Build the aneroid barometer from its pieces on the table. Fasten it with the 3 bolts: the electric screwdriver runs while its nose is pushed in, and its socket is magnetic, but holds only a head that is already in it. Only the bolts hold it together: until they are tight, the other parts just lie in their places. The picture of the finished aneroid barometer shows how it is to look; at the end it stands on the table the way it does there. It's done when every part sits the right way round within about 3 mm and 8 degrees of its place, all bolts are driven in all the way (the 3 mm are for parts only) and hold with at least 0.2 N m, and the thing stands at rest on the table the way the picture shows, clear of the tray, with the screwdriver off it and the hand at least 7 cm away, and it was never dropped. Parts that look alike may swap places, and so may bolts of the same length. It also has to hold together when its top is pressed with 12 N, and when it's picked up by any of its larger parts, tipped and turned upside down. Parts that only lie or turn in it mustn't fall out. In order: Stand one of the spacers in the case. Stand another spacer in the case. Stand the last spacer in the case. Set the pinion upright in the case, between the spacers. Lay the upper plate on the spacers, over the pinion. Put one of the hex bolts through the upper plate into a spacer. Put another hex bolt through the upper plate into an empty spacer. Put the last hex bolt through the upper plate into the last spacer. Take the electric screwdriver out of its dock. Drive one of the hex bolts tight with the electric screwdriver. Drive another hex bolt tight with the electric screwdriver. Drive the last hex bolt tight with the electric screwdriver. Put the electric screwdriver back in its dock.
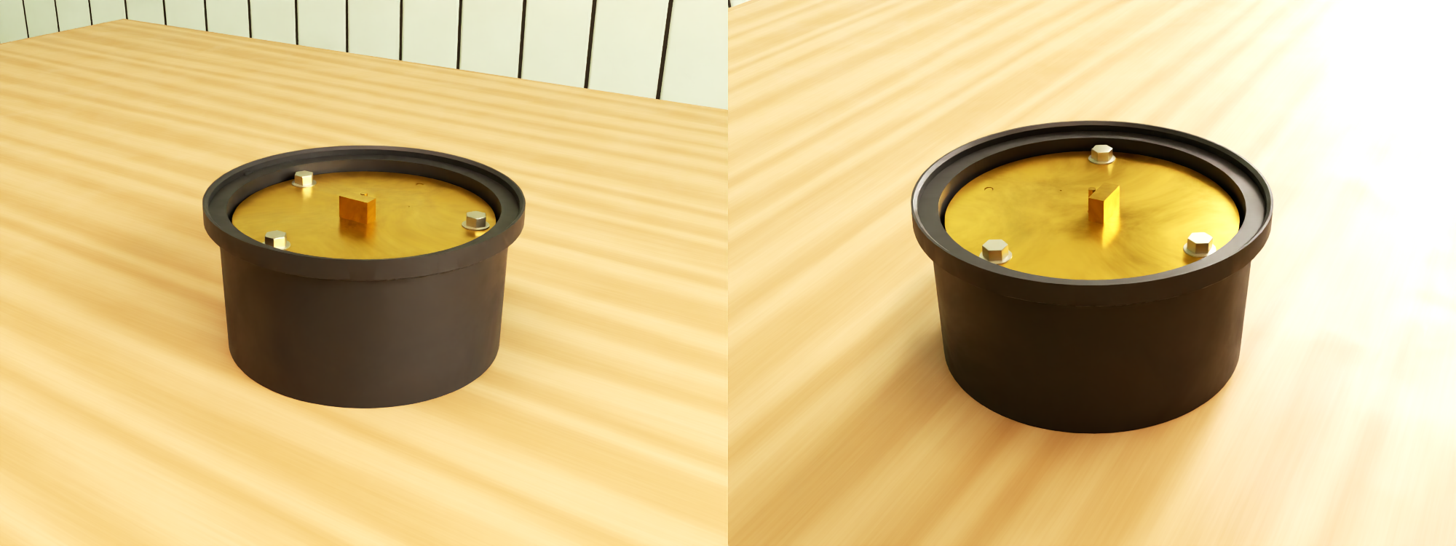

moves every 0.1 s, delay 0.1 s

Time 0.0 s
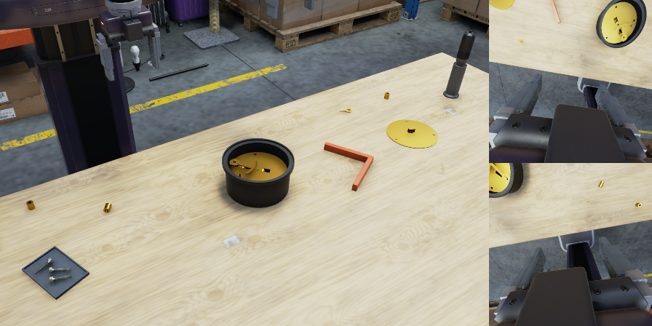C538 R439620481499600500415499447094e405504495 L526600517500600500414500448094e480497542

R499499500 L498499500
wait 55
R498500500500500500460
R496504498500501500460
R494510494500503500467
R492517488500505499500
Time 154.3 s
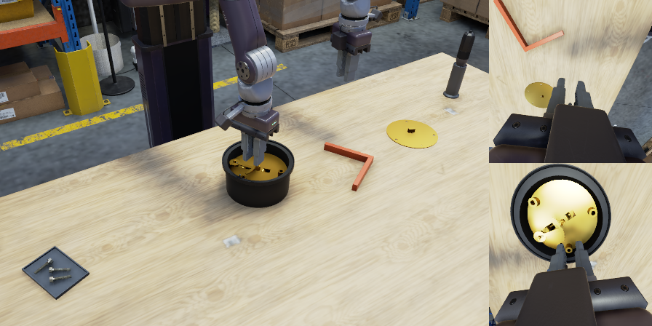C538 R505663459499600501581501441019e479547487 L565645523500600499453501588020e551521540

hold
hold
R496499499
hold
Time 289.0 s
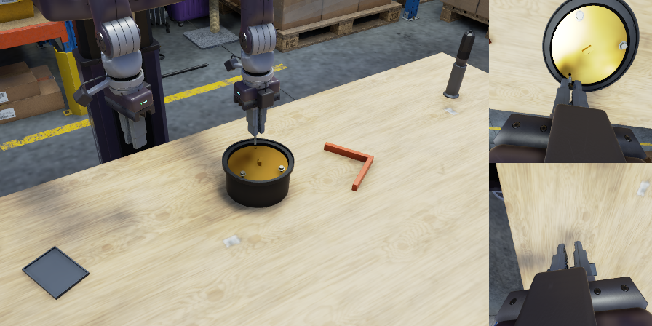C538 R443645449499600501575501433016e426523470 L506660481500600499416500447009e499534498

L500504501500482499500
L500503502500482500500
L500502502500481500500
L500502501500482500500
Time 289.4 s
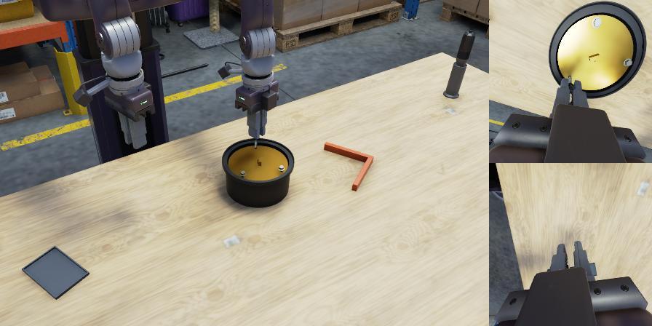C538 R443645449499600501575501433016e426523470 L506662481501600499433500426009e499536497

L499501500500492500500
L499500501499507500500
L499499501499516500500
L500500501500519500500
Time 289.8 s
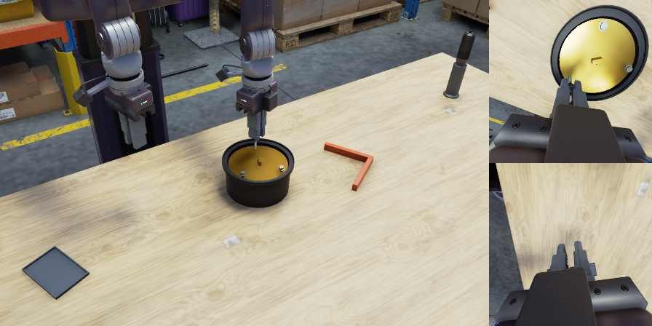C538 R443645449499600501575501433016e426523470 L506662481501600498435499424009e499537497

L500500501500519500500
L499500500500519500500
L499500500500518500500
L499500500500518500500
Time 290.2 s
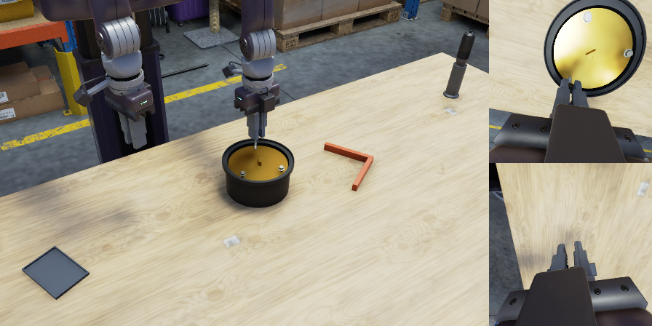C538 R443645449499600501575501433016e426523470 L506663481500600499417500444009e499537497

L499500500500519500500
L499500500500519500500
L499500500499519500500
L499499500499518500500
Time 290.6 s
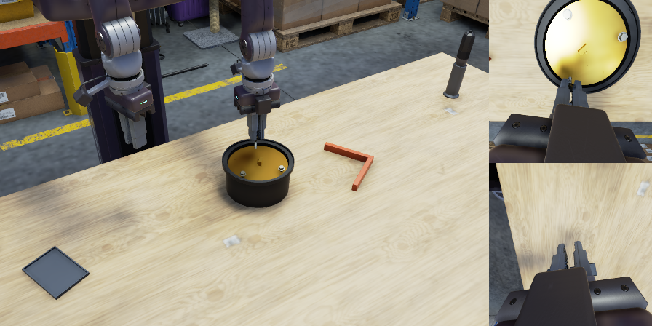C538 R443645449499600501575501433016e426523470 L506663481500600499405500468009e499538497

L499500500500518500500
L498500500500519500500
L498500500499519500500
L498501501499519500500
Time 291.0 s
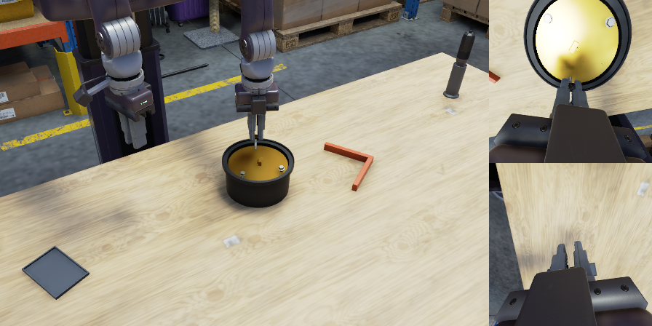C538 R443645449499600501575501433016e426523470 L506663481500600499400500495009e499538497

L498501501500518500500
L499501501500518500500
L499501501500514500500
L500501501500509500500
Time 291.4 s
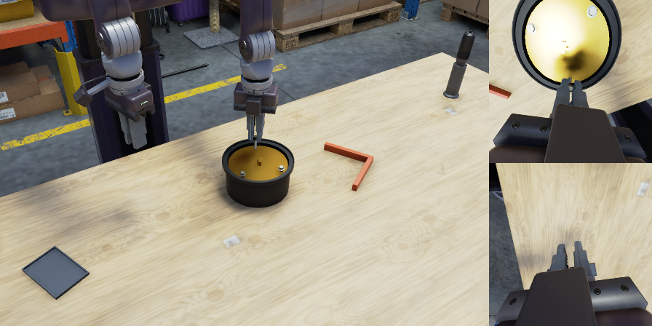C538 R443645449499600501575501433016e426523470 L506664481500600499402500521009e499538497

L500503501
L500504501
L500505501499495500500
L500505501499488500500
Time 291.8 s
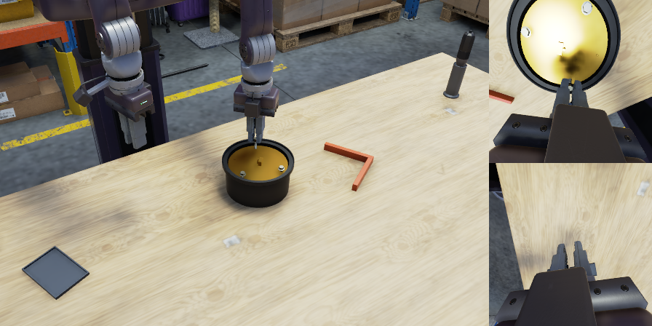C538 R443645449499600501575501433016e426523470 L506665481500600499403500526009e499540497

L500505501500483500500
L500504500500481500500
L499503500500481500500
L499501501500481500500
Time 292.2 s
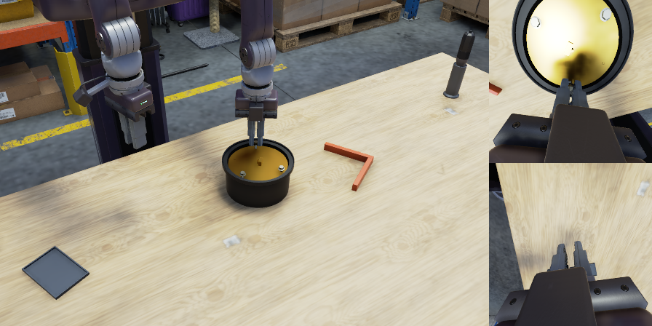C538 R443645449499600501575501433016e426523470 L506668481500600498400500501009e500542497

L500501501500481500500
L500501501500481500500
L500501501500482500500
L500501501500482500500
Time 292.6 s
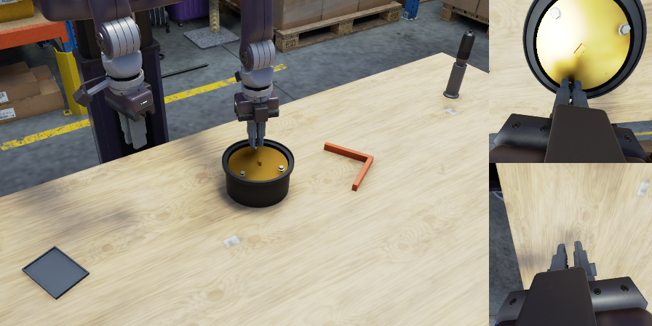C538 R443645449499600501575501433016e426523470 L506668481500600499403500474009e500543496

L500501501500486500500
L500501501500492500500
L500501501
L500501501
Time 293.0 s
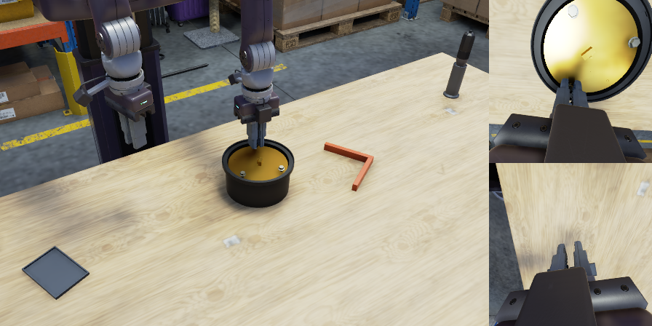C538 R443645449499600501575501433016e426523470 L506669481500600499409500458009e500544496

L500502501
hold
L500499501
hold
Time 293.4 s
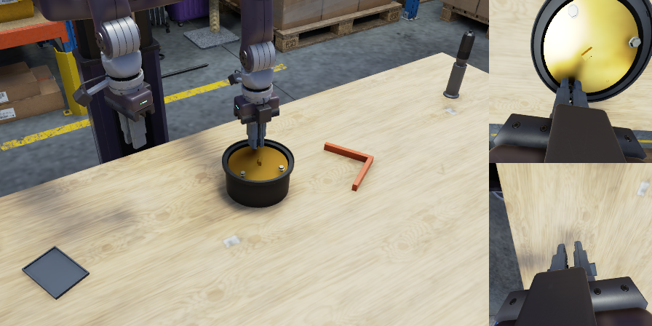C538 R442645449499600501575501433016e426523470 L506669481500600499409500458009e500544496

hold
hold
hold
hold
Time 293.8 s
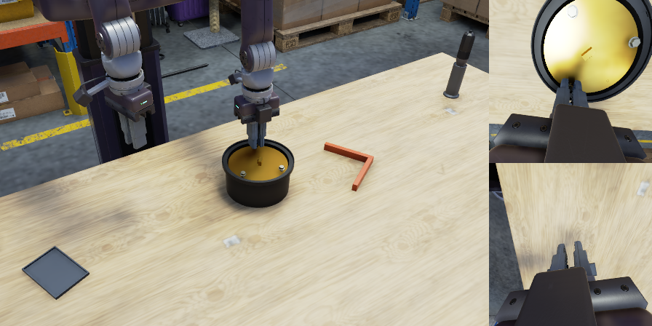C538 R443645449499600501575501433016e426523470 L506669481500600499409500458009e500544496

hold
hold
L500500501500500500515
L500500501500500500505
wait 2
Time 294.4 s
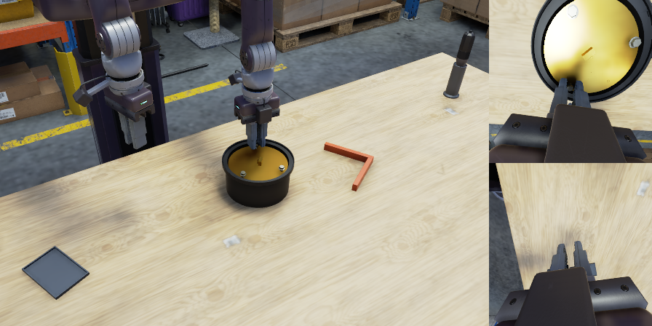C538 R443645449499600501575501433016e426523470 L506669481500600499409500458014e500544496

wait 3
L499498500
L499496500
L499493501
L499488501
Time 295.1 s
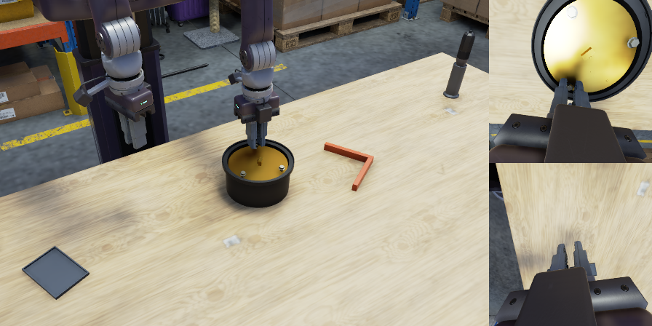C538 R443645449499600501575501433016e426523470 L506668481500600499409500458014e500543496

L500481501
L500477500
L500480500
L499485500
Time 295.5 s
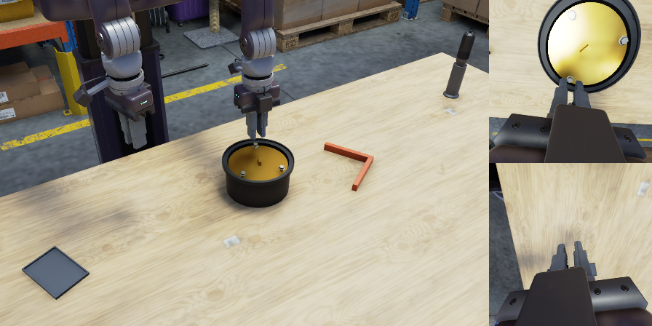C538 R443645449499600501575501433016e426523470 L506661481500600499409500458014e499537498

hold
L499497501
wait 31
L500499501
R499495501 L500495501
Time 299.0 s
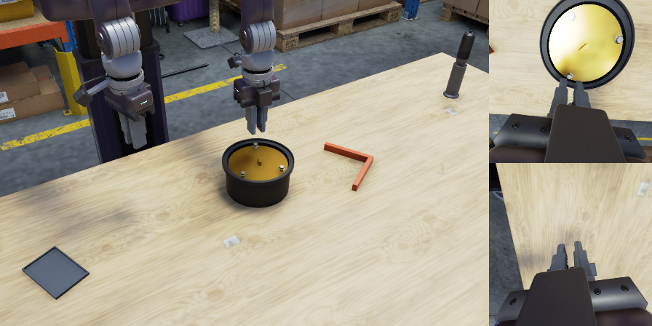C538 R443645449499600501575501433016e426523470 L506658481500600499409500458014e499533498

R500488501e500489499 L500488501
R500480501 L499481501
R500478501e501480498 L499478501e500479498
R499483501 L499483501
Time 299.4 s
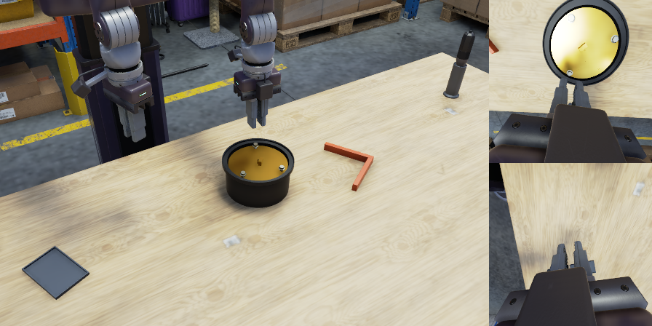C538 R443639449499600501575501433016e425519471 L506653481500600499409500458014e499529499

R500490500 L500490500
hold
hold
hold
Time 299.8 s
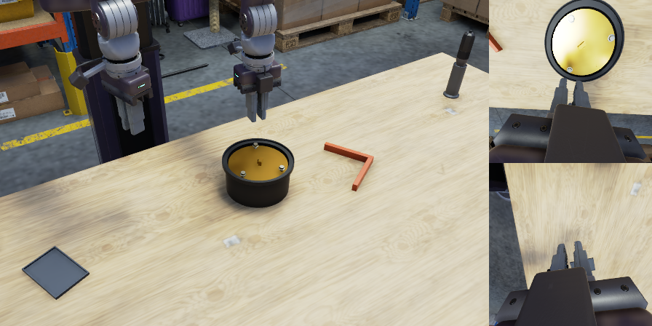C538 R443636449499600501575501433016e425515471 L506650481500600499409500458014e499525499

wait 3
B500501500
B500507500
B500517500
B500529500
B500539500
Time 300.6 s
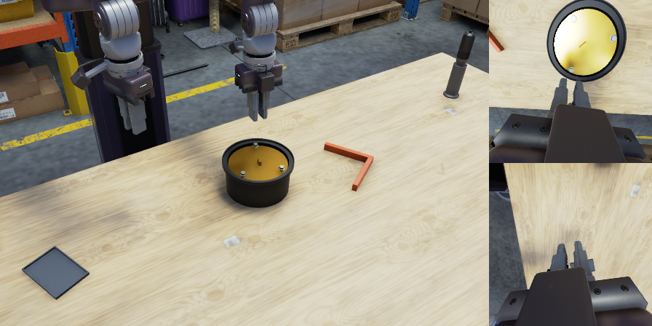C538 R444636450500600502575501433016e428515472 L508649482501600499409500458014e501525500

B500549500
B499558500
B499564500
B500568500
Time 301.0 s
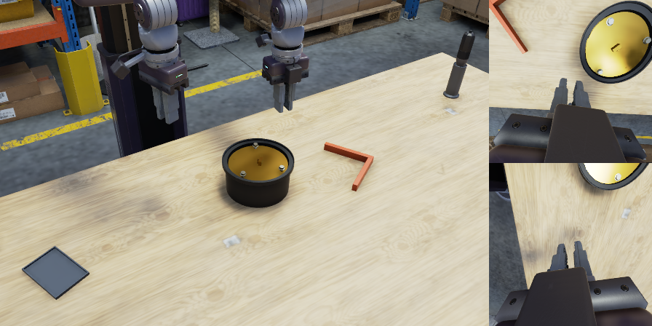C538 R462636461499600501575501434016e444515483 L525650493500600499409500458014e518525511

B500569500
B500569499
B499567499
B499563500
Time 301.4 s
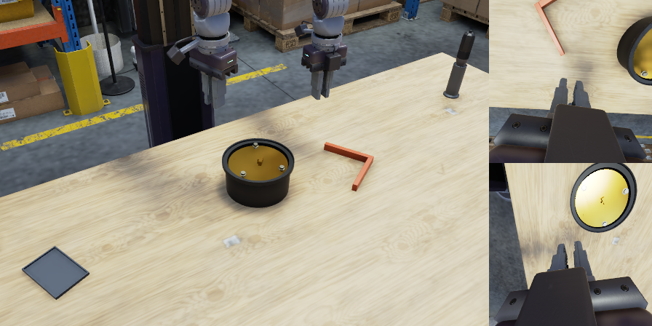C538 R486636476499600501575501433016e468515497 L549650508500600499409499459014e542525525

B500557500
B500548500
B500538500
B500527500
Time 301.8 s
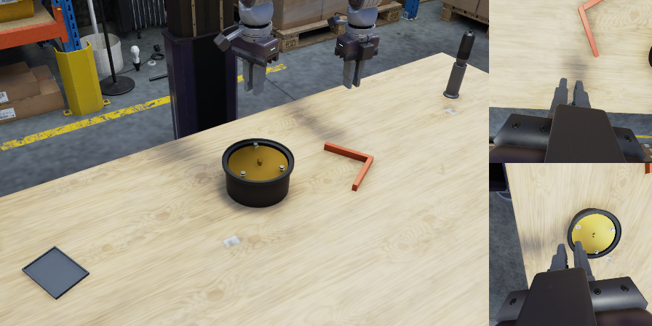C538 R506636489499600501575501433016e488515510 L570650521500600499409499459014e562525538

B500515500
hold
hold
hold
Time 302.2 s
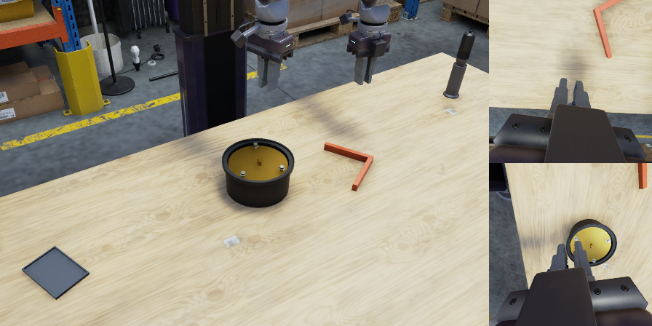C538 R513636493499600501575501433016e495515514 L576650525500600499409499459014e568525542

hold
hold
hold
hold
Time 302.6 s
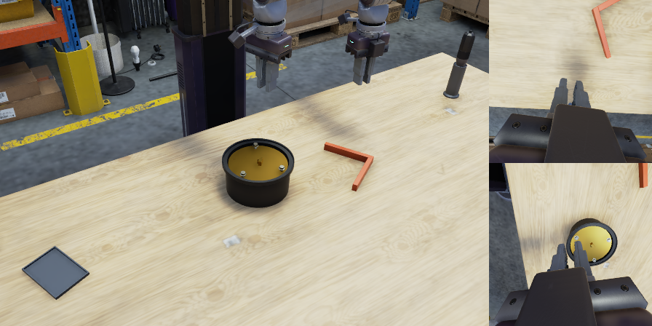C538 R512636493499600501575501433016e495515514 L575650524500600499409500459014e568525542

hold
hold
hold
hold
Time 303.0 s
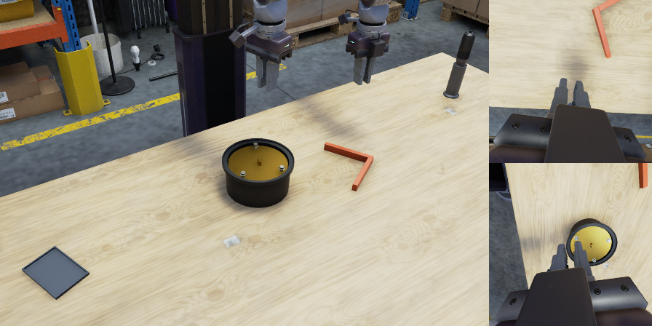C538 R512636493499600501575501433016e495515514 L575650524500600499409500459014e568525542

hold
hold
hold
L500499501500500500540
L504499503500500500540
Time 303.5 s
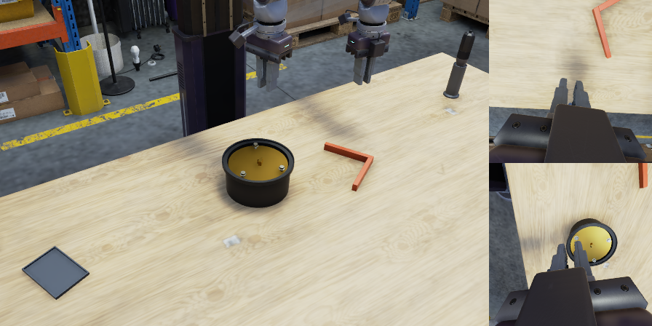C538 R512636493499600501575501433016e495515514 L575650524500600499409500459014e568525542

L509498507500500500540
L517496513500500500519
L524493519
L531491524500501500500
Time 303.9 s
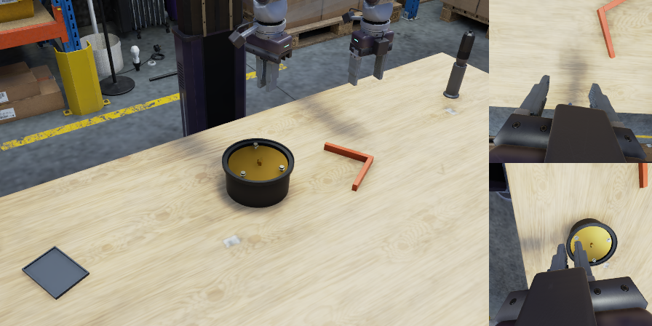C538 R512636493499600501575501433016e495515514 L579649527500600499409500459070e571524544

L536489525
L540488526
L542489528
L543491529500501499500
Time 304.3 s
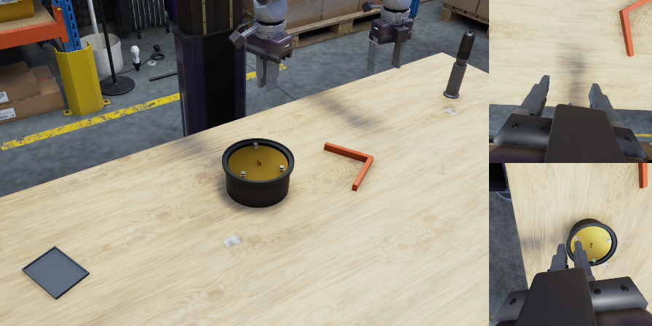C538 R512636493499600501575501433016e495515514 L594645537500600499409499459070e583520553

L543492529
L543491529501501499500
L544490529
L543489528
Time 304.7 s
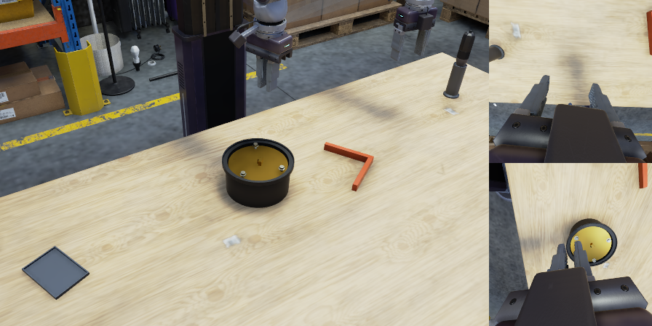C538 R512636493499600501575501433016e495515514 L612642548500600499408499461070e594518564

L542488526
L542489527501501499500
L542490529
L542491530
